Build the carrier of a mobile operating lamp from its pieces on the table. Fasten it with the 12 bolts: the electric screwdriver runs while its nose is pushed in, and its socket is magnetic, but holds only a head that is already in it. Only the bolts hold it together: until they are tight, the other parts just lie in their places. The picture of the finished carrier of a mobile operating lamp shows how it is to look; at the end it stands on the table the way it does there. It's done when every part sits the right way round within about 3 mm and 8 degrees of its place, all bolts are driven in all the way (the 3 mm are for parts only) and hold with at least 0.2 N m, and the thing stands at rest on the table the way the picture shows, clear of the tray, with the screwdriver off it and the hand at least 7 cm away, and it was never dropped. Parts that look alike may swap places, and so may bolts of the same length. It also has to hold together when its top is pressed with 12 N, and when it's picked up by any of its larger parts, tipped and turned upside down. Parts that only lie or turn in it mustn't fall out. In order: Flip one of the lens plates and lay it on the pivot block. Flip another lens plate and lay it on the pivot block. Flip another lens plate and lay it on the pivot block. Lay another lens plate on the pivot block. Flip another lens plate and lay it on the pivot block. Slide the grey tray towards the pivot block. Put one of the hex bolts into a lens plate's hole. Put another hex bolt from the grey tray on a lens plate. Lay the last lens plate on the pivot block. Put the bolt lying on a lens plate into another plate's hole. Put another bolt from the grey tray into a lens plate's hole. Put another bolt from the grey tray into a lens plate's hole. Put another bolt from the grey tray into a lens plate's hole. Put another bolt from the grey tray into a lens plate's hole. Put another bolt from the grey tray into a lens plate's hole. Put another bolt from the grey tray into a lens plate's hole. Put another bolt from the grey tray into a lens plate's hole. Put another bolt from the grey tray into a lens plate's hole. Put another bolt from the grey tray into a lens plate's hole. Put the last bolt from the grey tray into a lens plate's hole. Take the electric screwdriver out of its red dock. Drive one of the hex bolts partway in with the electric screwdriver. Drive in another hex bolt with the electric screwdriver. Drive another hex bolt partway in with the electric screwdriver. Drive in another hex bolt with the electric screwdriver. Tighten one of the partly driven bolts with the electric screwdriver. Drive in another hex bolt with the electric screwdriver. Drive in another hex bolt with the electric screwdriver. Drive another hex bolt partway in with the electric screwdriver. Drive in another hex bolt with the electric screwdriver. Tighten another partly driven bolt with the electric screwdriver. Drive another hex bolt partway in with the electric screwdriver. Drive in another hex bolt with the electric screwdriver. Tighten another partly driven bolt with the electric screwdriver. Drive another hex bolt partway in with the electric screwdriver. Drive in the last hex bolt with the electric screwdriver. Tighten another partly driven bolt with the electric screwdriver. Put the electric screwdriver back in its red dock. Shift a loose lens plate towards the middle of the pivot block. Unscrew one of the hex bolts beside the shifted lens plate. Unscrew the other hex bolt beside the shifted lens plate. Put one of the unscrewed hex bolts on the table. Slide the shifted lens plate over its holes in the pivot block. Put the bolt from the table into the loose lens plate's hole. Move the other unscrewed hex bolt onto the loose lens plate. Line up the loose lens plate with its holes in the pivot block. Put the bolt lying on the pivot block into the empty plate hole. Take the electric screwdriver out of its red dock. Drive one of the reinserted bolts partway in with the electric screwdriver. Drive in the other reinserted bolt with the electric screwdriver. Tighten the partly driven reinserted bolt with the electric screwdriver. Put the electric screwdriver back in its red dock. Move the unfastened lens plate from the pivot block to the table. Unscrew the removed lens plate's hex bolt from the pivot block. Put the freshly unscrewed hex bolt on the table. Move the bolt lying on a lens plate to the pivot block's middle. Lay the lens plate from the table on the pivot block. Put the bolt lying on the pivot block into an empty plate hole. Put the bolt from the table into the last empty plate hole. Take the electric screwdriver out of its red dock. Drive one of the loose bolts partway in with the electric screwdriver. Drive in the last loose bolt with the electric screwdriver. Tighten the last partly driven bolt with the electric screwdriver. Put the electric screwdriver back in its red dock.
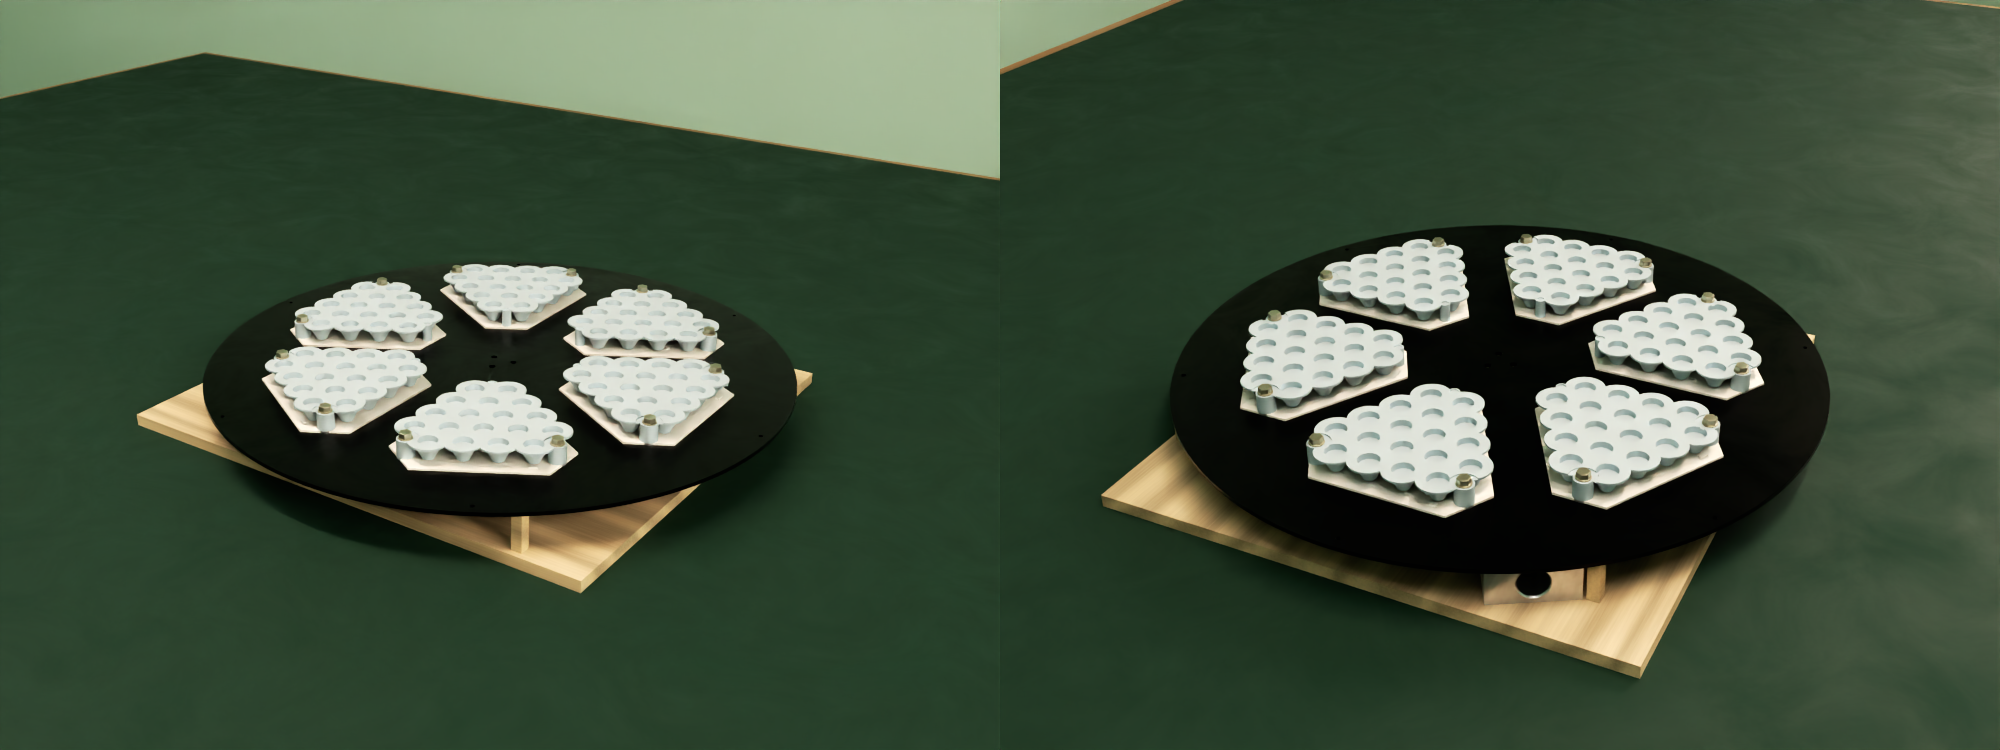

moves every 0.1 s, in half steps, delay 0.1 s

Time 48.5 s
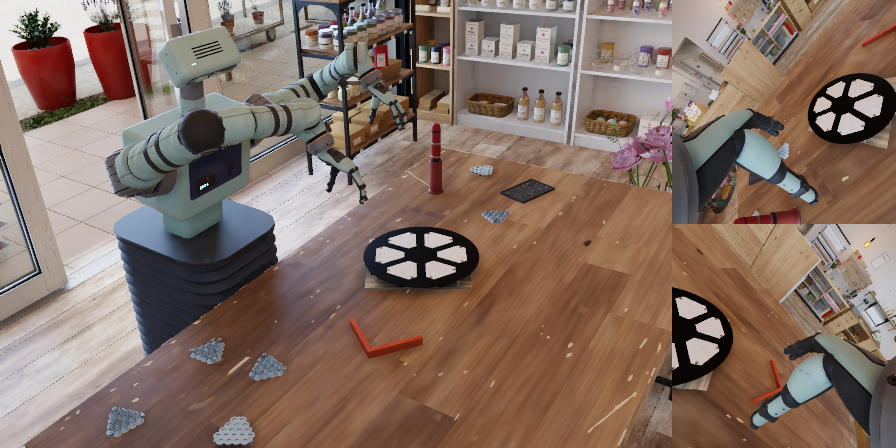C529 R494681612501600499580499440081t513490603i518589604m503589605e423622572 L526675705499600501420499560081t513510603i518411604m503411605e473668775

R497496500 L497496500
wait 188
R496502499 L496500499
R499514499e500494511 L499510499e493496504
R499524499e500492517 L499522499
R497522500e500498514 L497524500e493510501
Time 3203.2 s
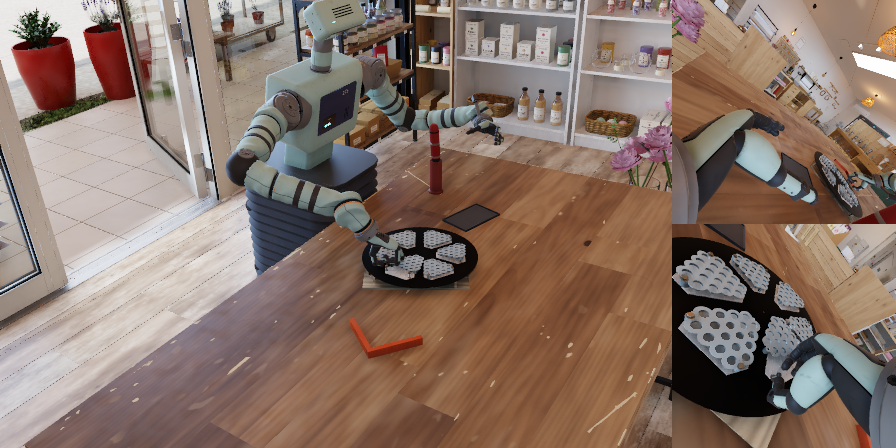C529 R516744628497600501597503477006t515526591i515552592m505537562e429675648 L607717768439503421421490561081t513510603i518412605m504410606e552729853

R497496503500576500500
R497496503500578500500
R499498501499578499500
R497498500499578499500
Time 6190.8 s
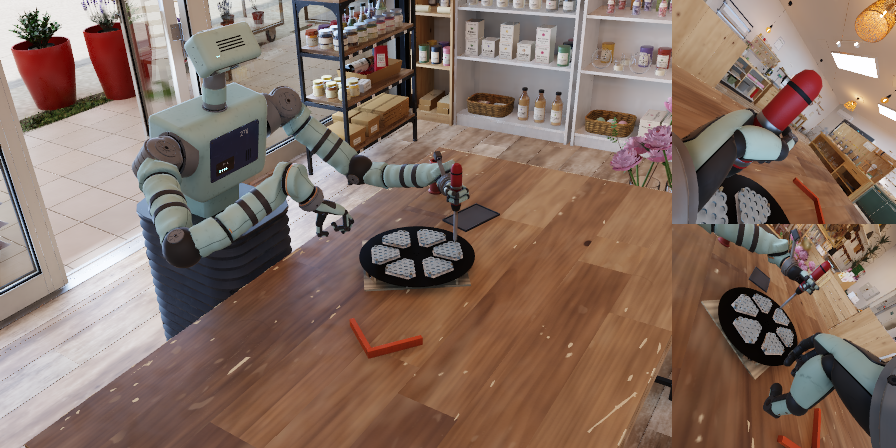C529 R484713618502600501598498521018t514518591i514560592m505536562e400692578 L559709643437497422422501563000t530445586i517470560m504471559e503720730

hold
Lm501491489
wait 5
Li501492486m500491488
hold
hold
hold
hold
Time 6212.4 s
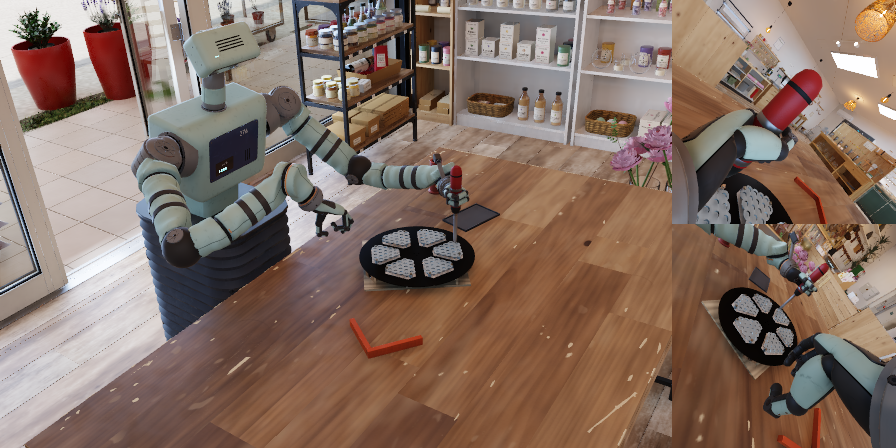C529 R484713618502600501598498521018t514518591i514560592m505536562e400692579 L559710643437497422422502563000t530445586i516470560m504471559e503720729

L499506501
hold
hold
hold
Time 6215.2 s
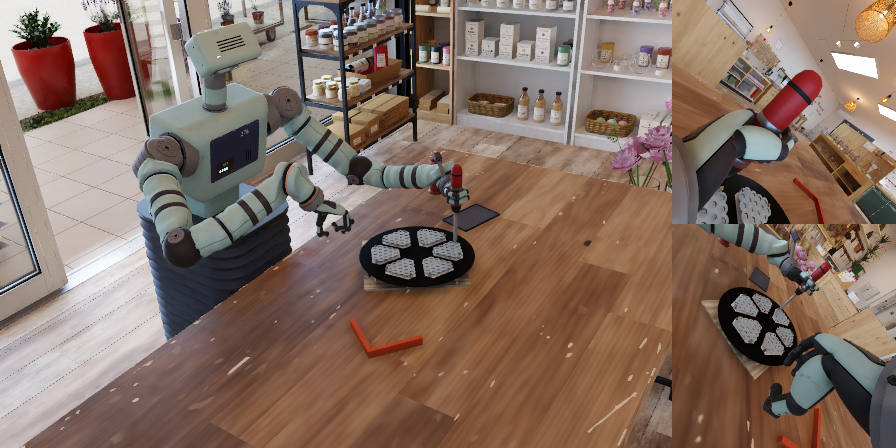C529 R484713618502600501598498521018t514518591i514560592m505536562e400692578 L559708642437497422422502563000t530445585i516470560m504471559e503720729

L496486501
Li502492486m501491488
Lt498497499
hold
hold
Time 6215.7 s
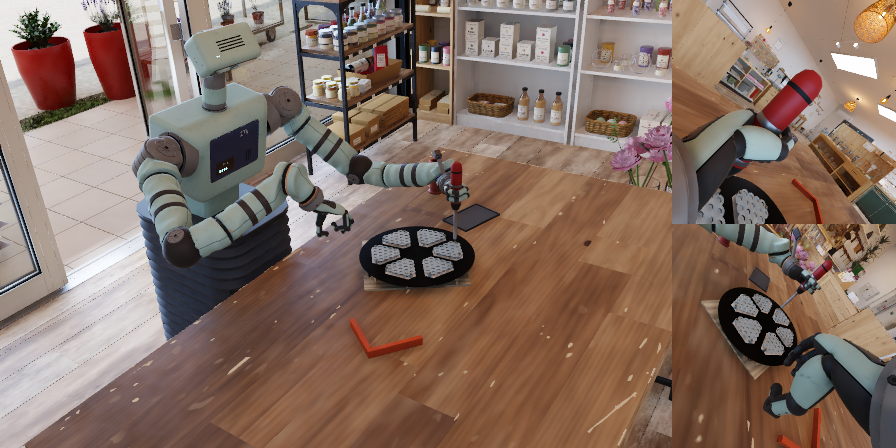C529 R484713618502600501598498521018t514518591i514560592m505536562e400692578 L559707642437497422422502563000t530445586i517470560m505471559e503720729

hold
hold
hold
Lm500491488
hold
Lt499496498
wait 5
Lm499491488
hold
hold
hold
hold
Lm500491488
hold
hold
Lm501491488
Lt498496497
hold
hold
hold
hold
Li501492486
hold
hold
hold
hold
Lm500491488
Lt499497499
hold
hold
hold
hold
Li502492486
Lm499491489
hold
hold
Lt498496497
hold
Lm500491488
hold
Lm501491488
hold
hold
hold
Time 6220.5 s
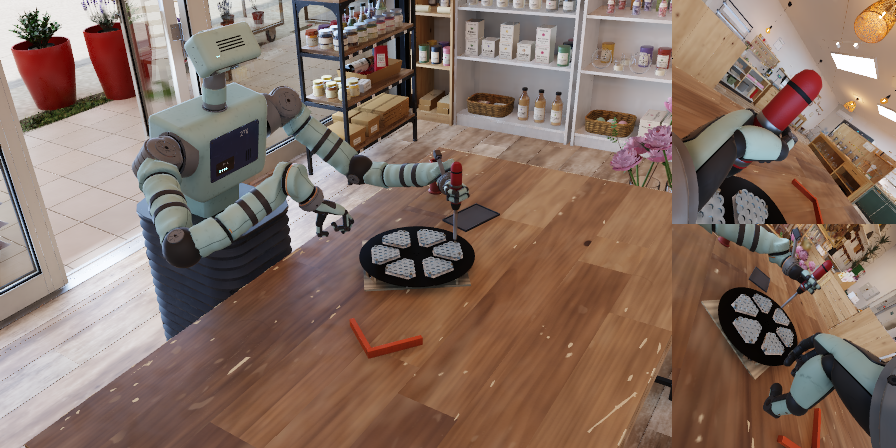C529 R484713618502600501598498521018t514518591i514560592m505536562e400692578 L559707642437497422422502563000t530445586i517470560m505471559e503720729

hold
hold
hold
Lt498497499
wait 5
L497492500
L497490500
L497486491501496499500
L499484479501492499500
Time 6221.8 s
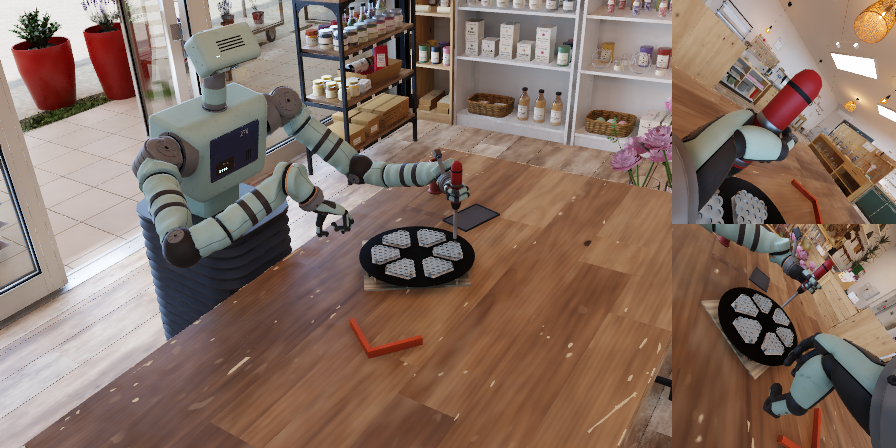C529 R484713618502600501598498521018t514518591i514560592m505536562e400692578 L559706641438497421421502562000t530445586i517470560m505471559e503720729

L500484460500488500500t498496498
L499486442500484500500
L498488435500482500500m499491488
L498492443500484500500
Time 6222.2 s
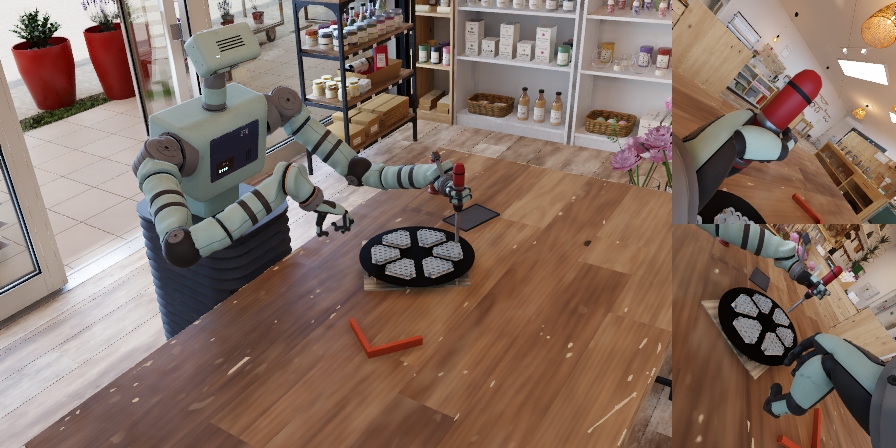C529 R484713618502600501598498521018t514518591i514560592m505536562e400692578 L560704630447496415415502553000t530445586i517470560m505471559e502719722

L499494462501488499500t499496497
L499498482501492499500
L497500494
hold
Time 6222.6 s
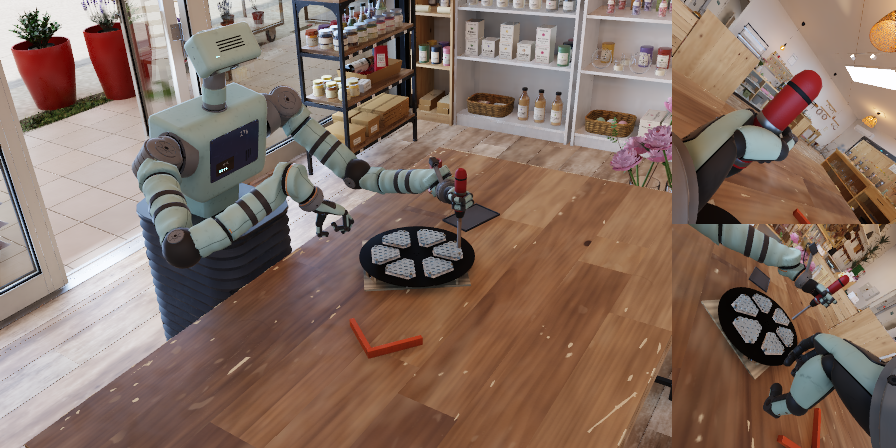C529 R484713618502600501598498521018t514518591i514560592m505536562e400692578 L560705624452497412412502548000t530445585i517470560m504471559e501719719

Lm501491488
hold
hold
Li501492486
hold
hold
hold
Lt498497498
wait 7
Lm500492488
hold
Lt498497499
hold
hold
hold
hold
hold
Li502492487
hold
hold
hold
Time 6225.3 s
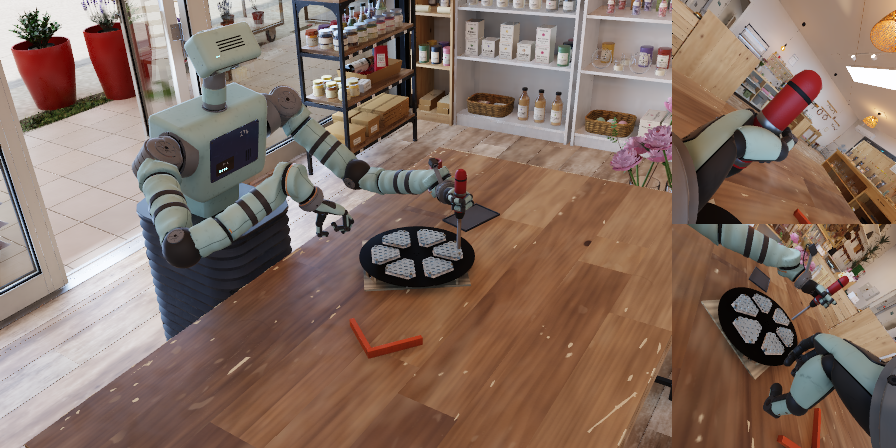C529 R484713618502600501598498521018t514518591i514560592m505536562e400692578 L560705624452497412412502548000t530445586i517470560m504471559e501719719

hold
hold
hold
Lt499497498i502492486
hold
hold
hold
hold
hold
hold
hold
Lt498496498
hold
hold
hold
Lm499491488
hold
Li501492486
hold
Lm500491488
hold
Lm501491488
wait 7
Li502492486
hold
hold
hold
hold
hold
Lt499497497
hold
hold
hold
hold
hold
Lt499497499
hold
hold
hold
hold
Lt498497499
hold
hold
hold
hold
hold
Lt498496498
hold
hold
hold
hold
Lt498496497m500491489
L499496501
L499500501
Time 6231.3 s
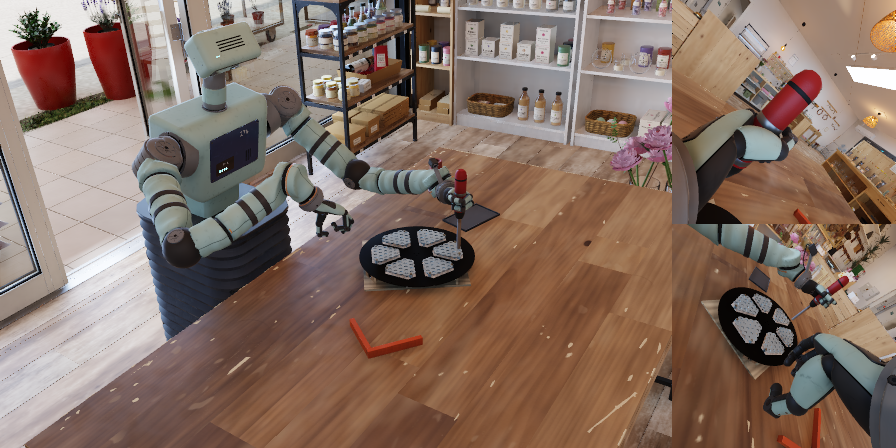C529 R484713618502600501598498521018t514518591i514560592m505536562e400692578 L560705624452497412412502548000t530445586i517470560m505471559e501719718

L500504503
L500508503
L500506503
L500506503
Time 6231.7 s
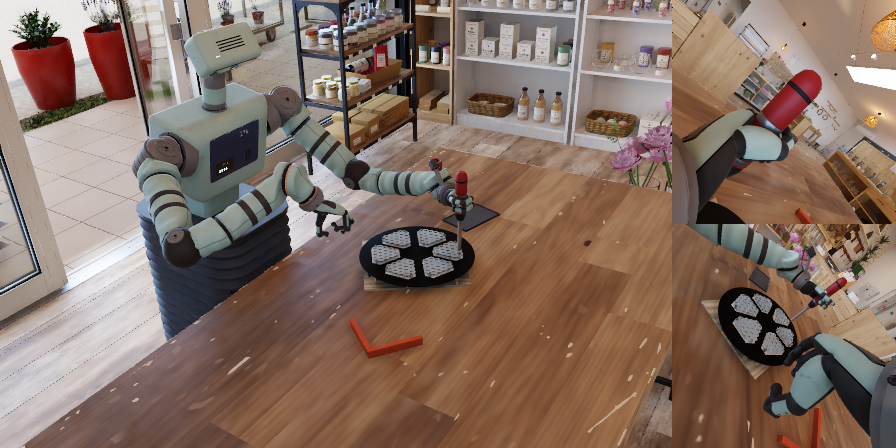C529 R484713618502600501598498521018t514518591i514560592m505536562e400692578 L561707624452497412412502548000t530445585i517470560m505471559e501719718

L501504501
L499502501t499497498
L499500501
L497494503m500491488
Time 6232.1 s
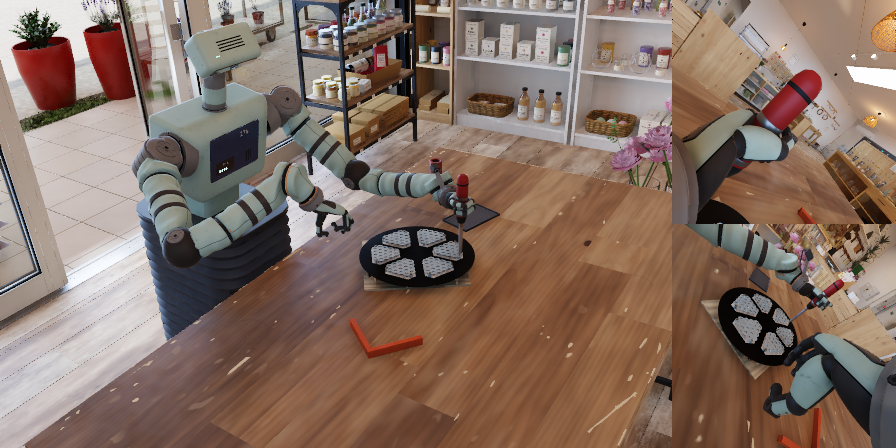C529 R484713618502600501598498521018t514518591i514560592m505536562e400692578 L561708624452497412412502548000t530445585i517470560m505471559e501719717

hold
hold
hold
Lt498497499
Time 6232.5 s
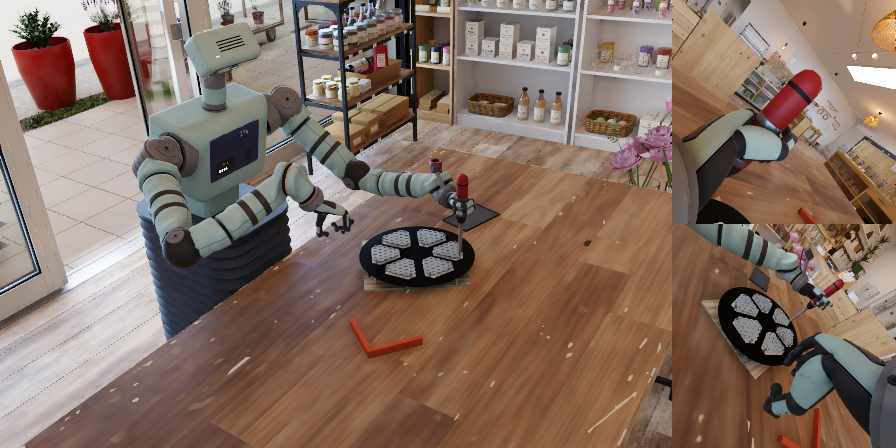C529 R484713618502600501598498521018t514518591i514560592m505536562e400692578 L561708625452497412412502548000t530445585i517470560m505471559e501719718

hold
hold
hold
L497496500
hold
hold
hold
Li501493485
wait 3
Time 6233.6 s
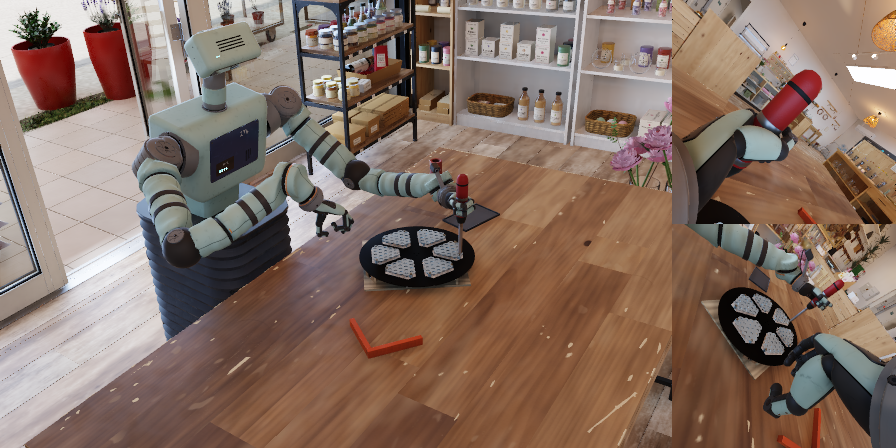C529 R484713618502600501598498521018t514518591i514560592m505536562e400692578 L561708624452497412412502548000t530445586i516470559m505471559e501719717

hold
Li501492486
hold
hold
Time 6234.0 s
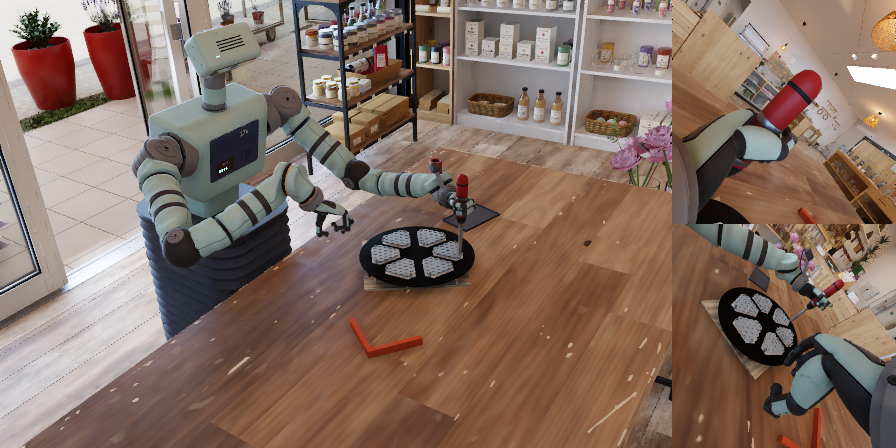C529 R484713618502600501598498521018t514518591i514560592m505536562e400692578 L561708624452497412412502548000t530445586i516470559m505471559e501719717

hold
hold
hold
hold
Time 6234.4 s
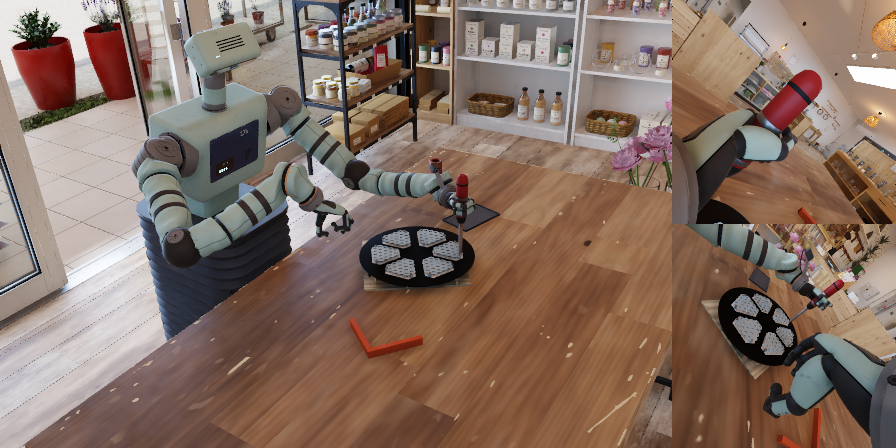C529 R484713618502600501598498521018t514518591i514560592m505536562e400692578 L561708624452497412412502548000t530445586i516470560m505471559e501719717

Li502492486
hold
Lt499497497
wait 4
Lt498497499
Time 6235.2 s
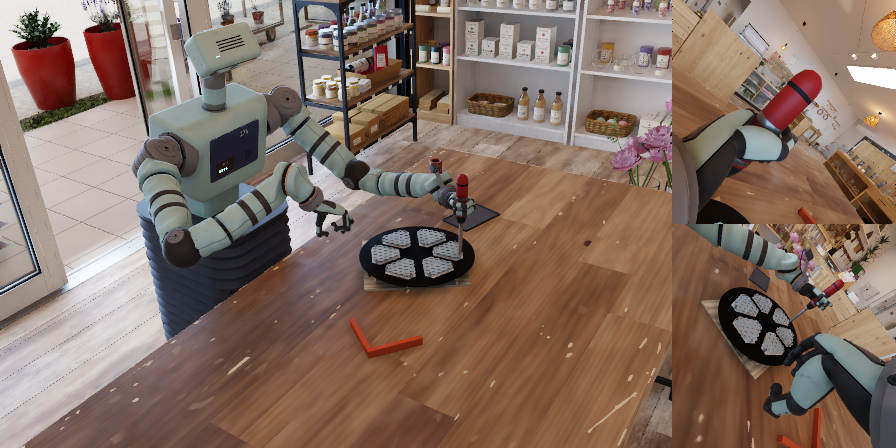C529 R484713618502600501598498521018t514518591i514560592m505536562e400692578 L561708624452497412412502548000t530445585i517470559m505471559e501719717

Lm500492488
hold
hold
hold
Lt499497499
hold
hold
hold
hold
Lt498496497
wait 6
Lm500491488
hold
hold
hold
hold
hold
Lt499496498
hold
hold
Li501492487
hold
hold
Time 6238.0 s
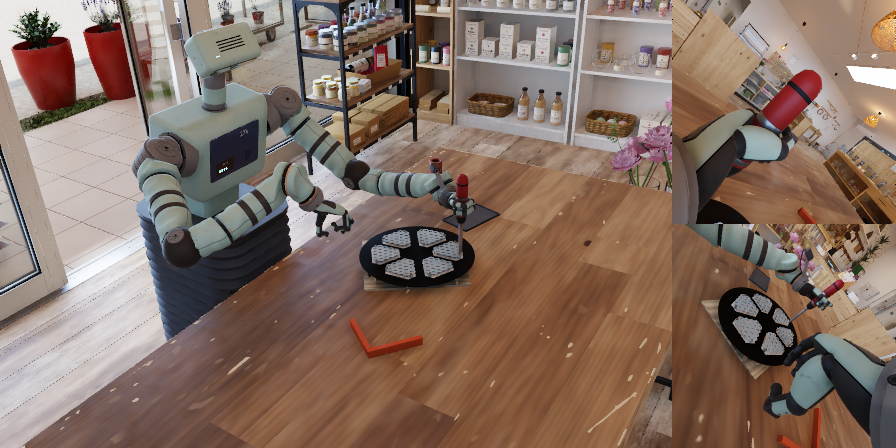C529 R484713618502600501598498521018t514518591i514560592m505536562e400692578 L561708624452497412412502548000t530445585i516470560m504471559e501719717

hold
Lt498496498
hold
hold
Li502492487
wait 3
Lt498497498
hold
L497494503500500500500
L497496503
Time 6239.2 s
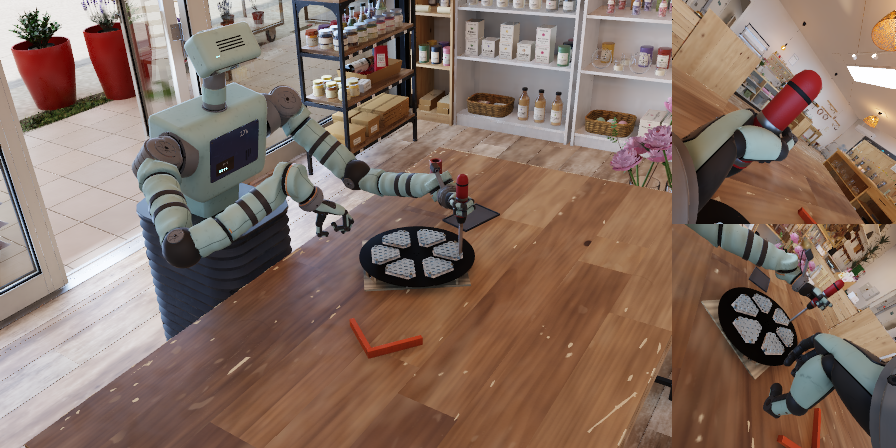C529 R484713618502600501598498521018t514518591i514560592m505536562e400692578 L561708624452497412412502548000t530445585i517470560m504471559e501719718

L496496501
Li502492486
L496498501
hold
L496498501m501491489
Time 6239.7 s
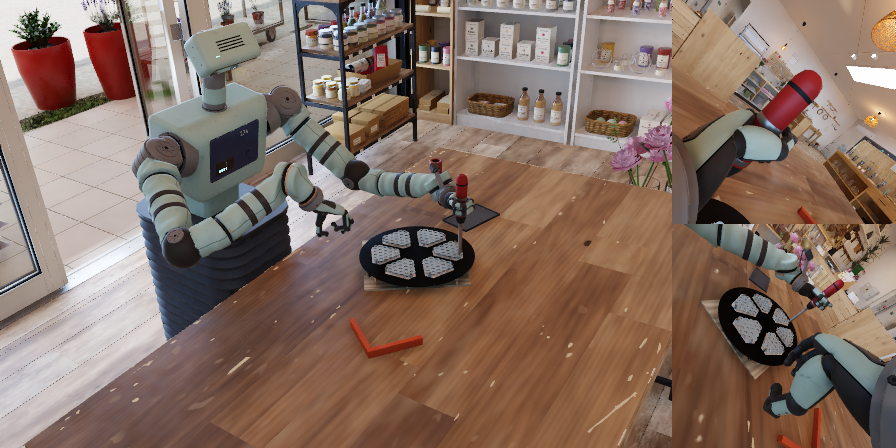C529 R484713618502600501598498521018t514518591i514560592m505536562e400692578 L561708625452497412412502548000t530445585i517470560m504471559e501719718

L494496503
hold
hold
hold
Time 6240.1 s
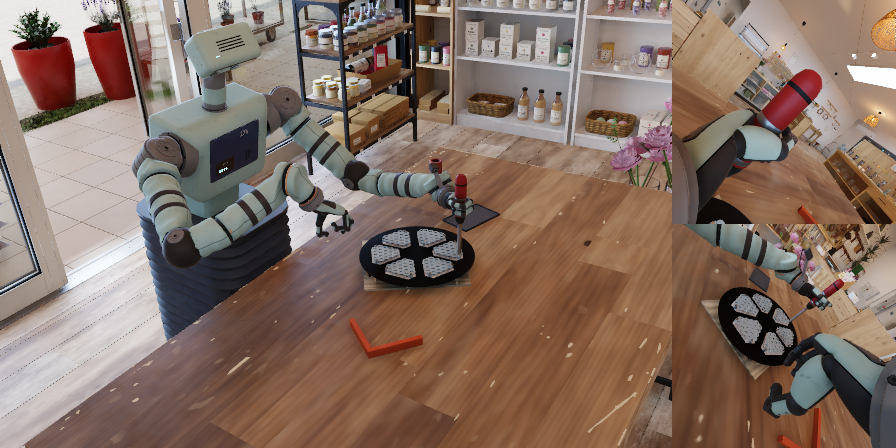C529 R484713618502600501598498521018t514518591i514560592m505536562e400692578 L560708625452497412412502548000t530445585i517470560m505471559e500719718

hold
Lm500491488
Lt499497498
hold
Li501492486
hold
hold
Lm499491488
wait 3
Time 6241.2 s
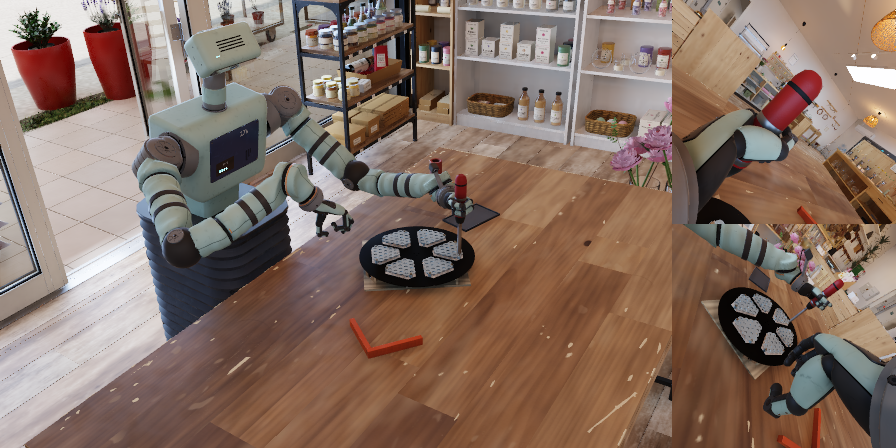C529 R484713618502600501598498521018t514518591i514560592m505536562e400692578 L560708625452497412412502548000t530445585i516470560m504471559e500719718

hold
hold
Lm501491488
hold
hold
Lt498496498
hold
Li502492486
hold
hold
hold
hold
hold
hold
Lt499497498
hold
Lm500492488
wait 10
Lt498497499
hold
hold
hold
hold
hold
Lt498496498
hold
hold
hold
Lt498496497m499491488
hold
hold
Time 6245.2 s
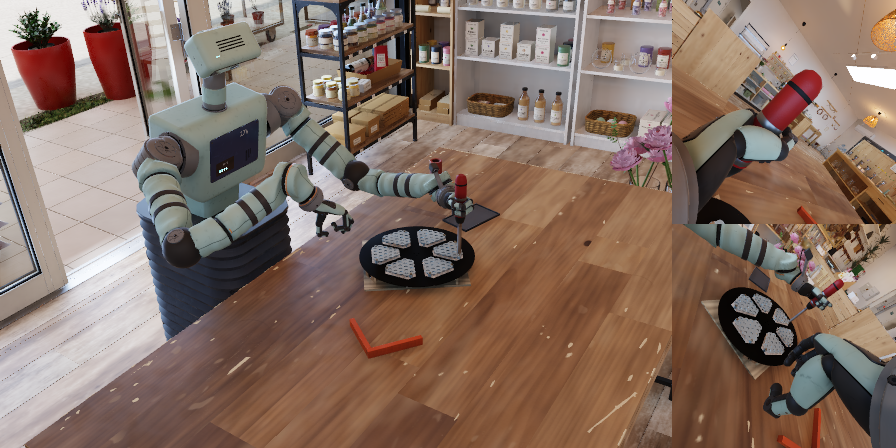C529 R484713618502600501598498521018t514518591i514560592m505536562e400692578 L560708625452497412412502548000t530445585i517470560m504471559e500719718

hold
hold
Lm500492488
hold
Lm501492488
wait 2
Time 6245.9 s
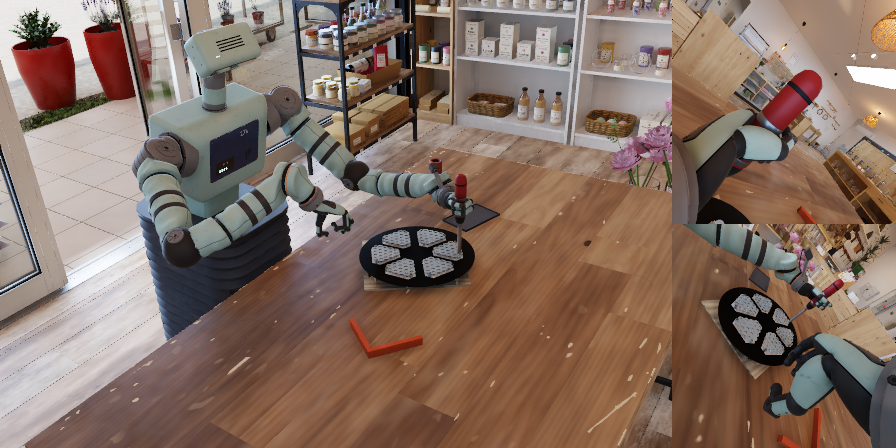C529 R484713618502600501598498521018t514518591i514560592m505536562e400692578 L560708625452497412412502548000t530445585i517470560m504471559e500719718

hold
hold
hold
hold
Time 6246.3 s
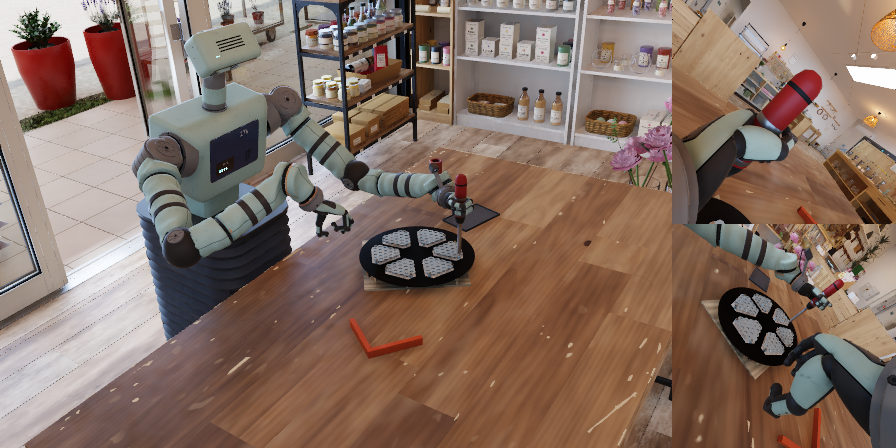C529 R484713618502600501598498521018t514518591i514560592m505536562e400692578 L560708625452497412412502548000t530445585i517470560m505471559e500719718

hold
Lt499497498
hold
hold
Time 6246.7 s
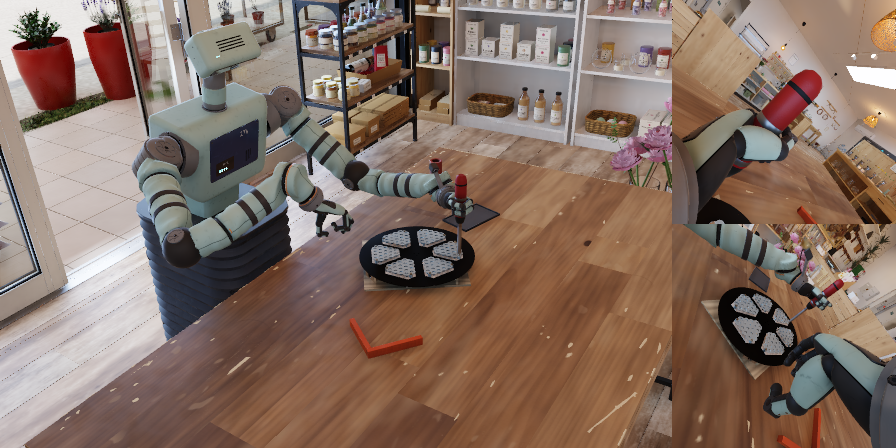C529 R484713618502600501598498521018t514518591i514560592m505536562e400692578 L560708625452497412412502548000t530445585i517470560m505471559e500719718

hold
Lt498497499i501492486
hold
hold
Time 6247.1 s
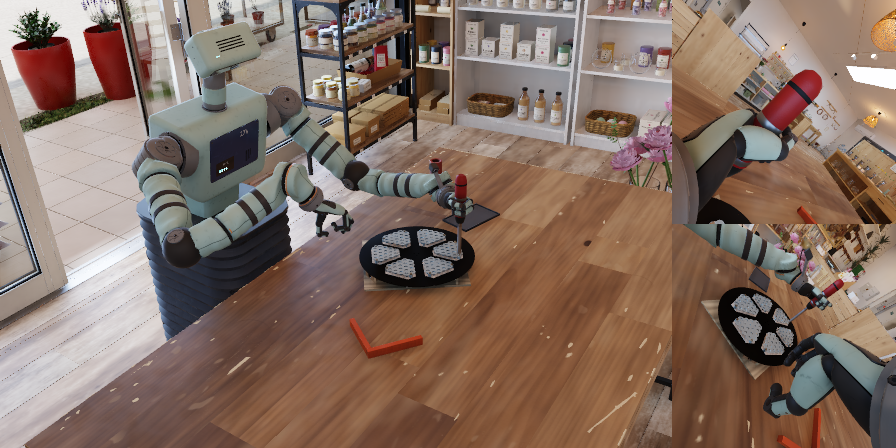C529 R484713618502600501598498521018t514518591i514560592m505536562e400692578 L560708625452497412412502548000t530445586i516470560m505471559e500719718

hold
Lm500491488
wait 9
Lt499497498
L497494503
Li502493485
L497492503
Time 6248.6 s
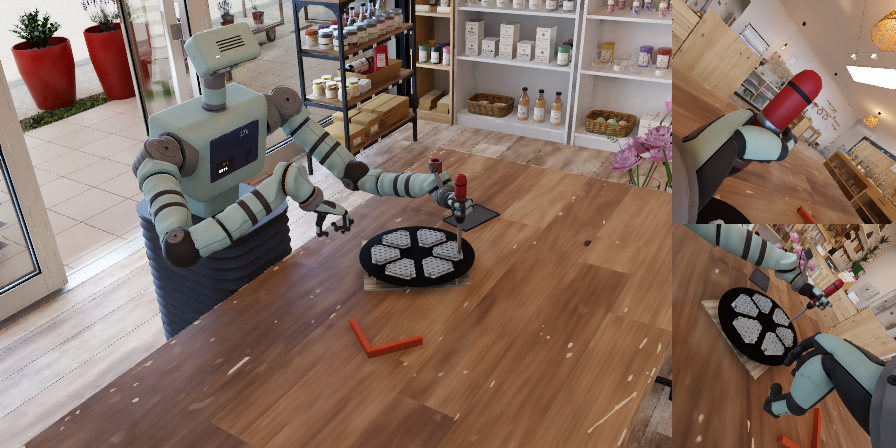C529 R484713618502600501598498521018t514518591i514560592m505536562e400692578 L560708625452497412412502548000t530445586i516470560m505471559e500720718

L499492501
hold
L499494501
hold
Lt498496498i502492486
L497494503
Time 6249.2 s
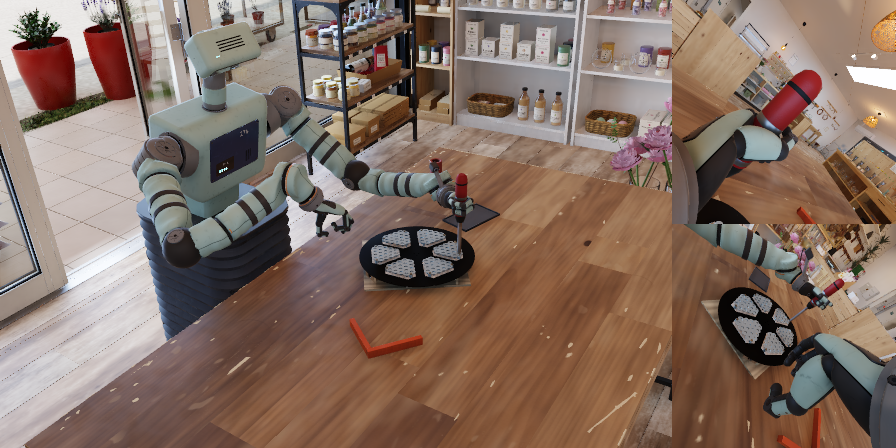C529 R484713618502600501598498521018t514518591i514560592m505536562e400692578 L561708625452496412412502548000t530445586i517470559m505471559e500719718

hold
Lt498496497
hold
hold
hold
hold
L499494501
hold
Li501492486
hold
Lt498497499
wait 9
Lt499497498
Li502492487
hold
hold
hold
hold
hold
Lm500491489
hold
hold
hold
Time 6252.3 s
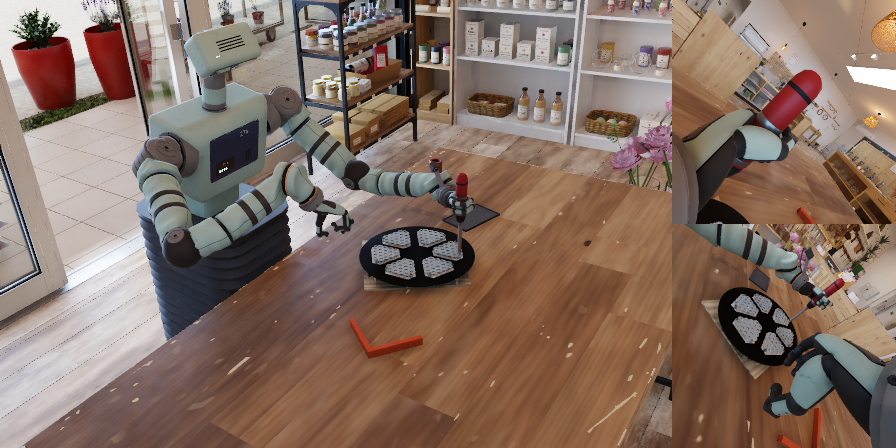C529 R484713618502600501598498521018t514518591i514560592m505536562e400692578 L561708625452496412412502548000t530445585i517470560m505471559e501719718

hold
hold
hold
hold
hold
hold
hold
Lm500491488
Lt498496498
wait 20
Lt499497498
hold
hold
hold
Lt498497498i501492486
hold
hold
hold
hold
Li502492486
hold
Lm501492488
hold
hold
hold
hold
hold
hold
hold
Lm500491488
hold
hold
hold
hold
hold
hold
hold
Lm499491488
hold
hold
hold
hold
hold
Lm501491488
hold
hold
hold
hold
hold
hold
hold
hold
hold
hold
hold
hold
Lm500491488
hold
hold
hold
hold
hold
hold
hold
hold
hold
hold
hold
hold
Lt498496498
hold
hold
hold
Lm499491489
hold
hold
hold
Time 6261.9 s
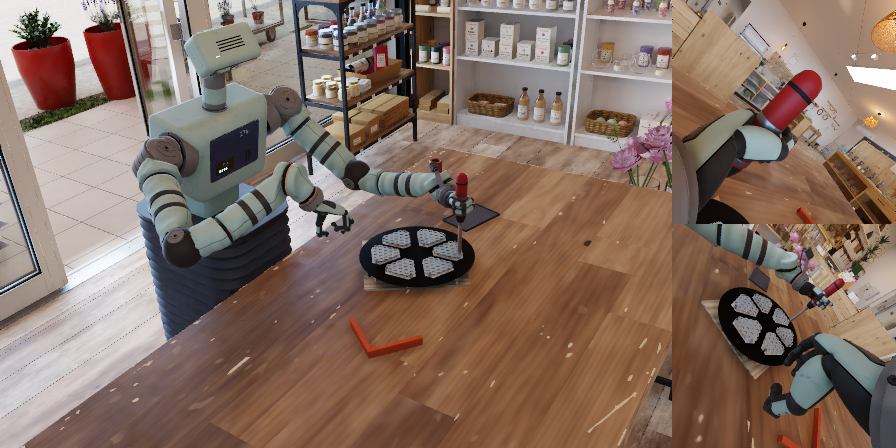C529 R484713618502600501598498521018t514518591i514560592m505536562e400692578 L561708625452496412412502548000t530445585i517470560m505471559e501719718

hold
Lm501491488
hold
hold
Lt499497498
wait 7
L497496500
hold
L497496500
hold
hold
hold
hold
hold
hold
L499496501
hold
Li501492486
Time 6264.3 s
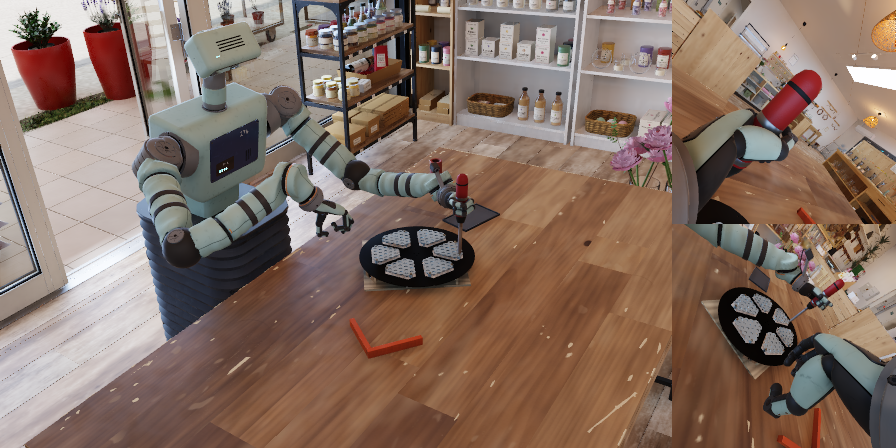C529 R484713618502600501598498521018t514518591i514560592m505536562e400692578 L561708624452496412412502548000t530445585i516470560m505471559e501719718

hold
hold
hold
Lt498497499
Lm499491488
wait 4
Lm501491488
hold
hold
Lt498496497
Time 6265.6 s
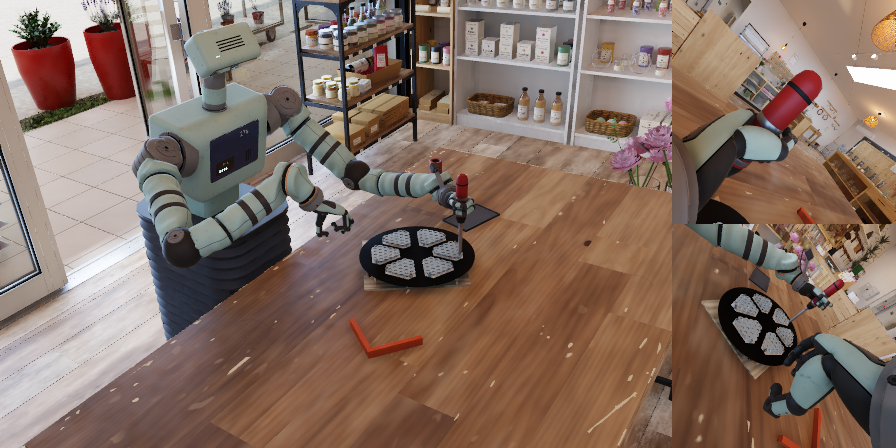C529 R484713618502600501598498521018t514518591i514560592m505536562e400692578 L561708624452496412412502548000t530445585i516470560m505471559e501719718

hold
Li502492487
hold
hold
Lt499497498
hold
hold
hold
hold
hold
Li502492486
hold
Lt498497499
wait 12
Lt499496498
hold
hold
hold
hold
Li501492486
hold
hold
L497496500
L497498500
L497498503t498497497
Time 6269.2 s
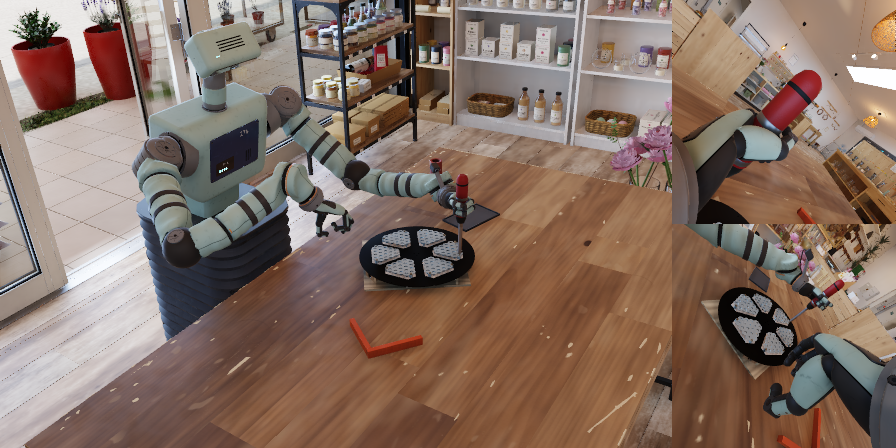C529 R484713618502600501598498521018t514518591i514560592m505536562e400692578 L561708624452496412412502548000t530445586i516470560m505471559e501719717

L497498503
hold
L497498500
hold
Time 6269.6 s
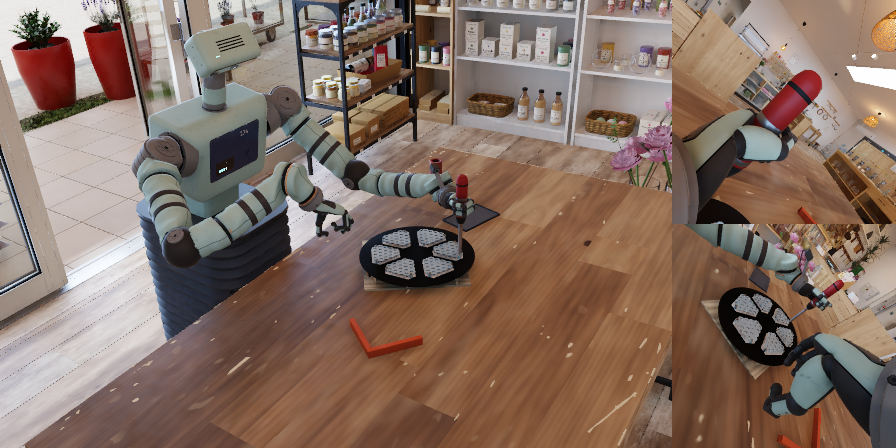C529 R484713618502600501598498521018t514518591i514560592m505536562e400692578 L561709624452497412412502548000t530445584i516470560m505471559e501719717

hold
Lt498497499i502492486m499491488
hold
hold
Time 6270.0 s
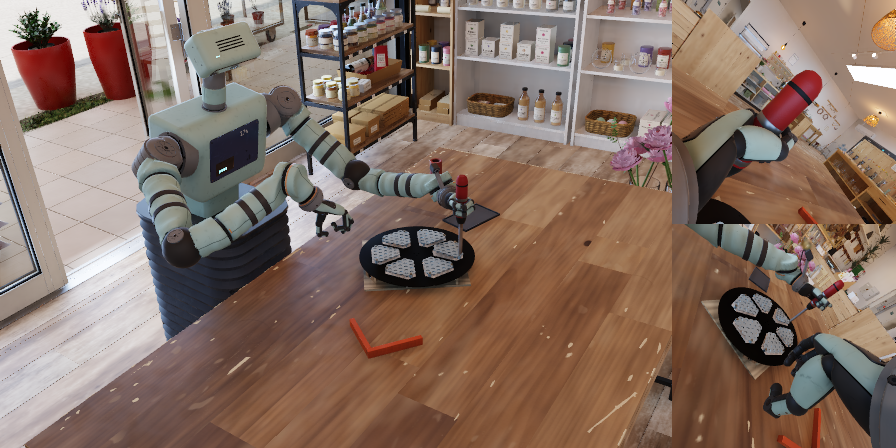C529 R484713618502600501598498521018t514518591i514560592m505536562e400692579 L561709624452497412412502548000t530445585i517470560m504471559e501719717

hold
Lt499497499
Lm501491488
hold
